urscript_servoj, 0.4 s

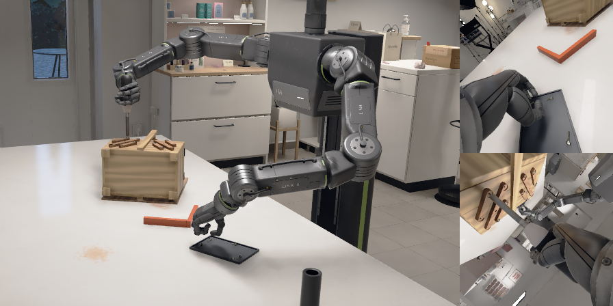R joints 98 63 -119 81 5 57 -18, 584 -252 292, 78 60 -17, -62 77 -16, 0, tips 13 38 102, 17 47 104, 5 28 97, -11 39 103, -24 40 91. L joints 29 47 -42 82 83 -53 -29, 512 233 25, -15 -17 -97, -73 68 0, 3, tips 15 -28 90, 15 -51 92, 5 -36 62, -8 -34 56, -18 -33 50. Torso joints 740. Base. Camera 1152 1484 622, -47 -84 -26, -88 48 4
servoj([1.7182, 1.1028, -2.0756, 1.4096, 0.0825, 0.9977, -0.3056]) # right
rq_move(255) # right
set_thumb([0.013, 0.038, 0.102]) # right
set_index([0.017, 0.047, 0.104]) # right
set_middle([0.005, 0.028, 0.097]) # right
set_ring([-0.011, 0.039, 0.103]) # right
set_little([-0.024, 0.040, 0.091]) # right
servoj([0.5110, 0.8160, -0.7414, 1.4393, 1.4477, -0.9200, -0.5051]) # left
rq_move(247) # left
set_thumb([0.015, -0.028, 0.090]) # left
set_index([0.015, -0.051, 0.092]) # left
set_middle([0.005, -0.036, 0.062]) # left
set_ring([-0.008, -0.034, 0.056]) # left
set_little([-0.018, -0.033, 0.050]) # left
set_torso([0.740])
set_base([0.000, 0.000, 0.0000])

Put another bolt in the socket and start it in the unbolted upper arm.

servoj([1.7113, 1.0993, -2.0756, 1.4057, 0.0820, 0.9968, -0.3085]) # right
set_thumb([0.010, 0.050, 0.097]) # right
set_index([0.017, 0.038, 0.101]) # right
set_middle([0.005, 0.027, 0.097]) # right
set_little([-0.025, 0.039, 0.091]) # right
set_thumb([0.015, -0.029, 0.090]) # left
set_ring([-0.008, -0.034, 0.055]) # left
